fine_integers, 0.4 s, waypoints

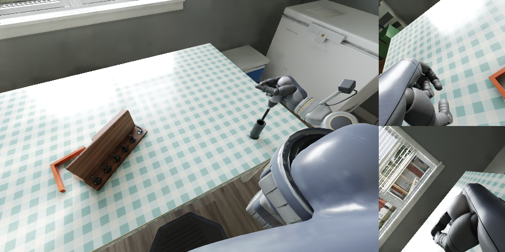R 384 -420 277, 70 71 -4, 71 -70 1, 0, tips 11 27 123, 21 27 114, 7 38 73, -10 38 73, -22 37 72. L 486 423 154, 0 0 -100, -97 -26 0, 7, tips 17 -31 106, 18 -63 108, 7 -44 74, -10 -40 66, -22 -39 60. Base. Head -25 53. Camera 99 -31 597, 54 -25 -80, -42 -91 0
38420,-41997,27651,-17947,-7545,-17334,0,1142,2727,12258,2120,2700,11401,658,3812,7303,-965,3781,7302,-2180,3663,7176,48556,42269,15386,-24853,19138,-24,748,1743,-3109,10635,1764,-6347,10786,650,-4366,7392,-970,-4045,6569,-2155,-3876,5964,0,0,0,-4364,9252

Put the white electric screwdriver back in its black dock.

38631,-42040,26863,-18049,-7506,-17321,0,2962,4912,11477,2290,1766,10655,666,3902,6794,-994,4006,6635,-2112,3930,5963,48542,42257,15397,-24856,19144,-29,736,1748,-3087,10694,1729,-6280,10831,572,-4385,7383,-974,-4048,6511,-2138,-3887,5910,6,7,1,-4334,9252
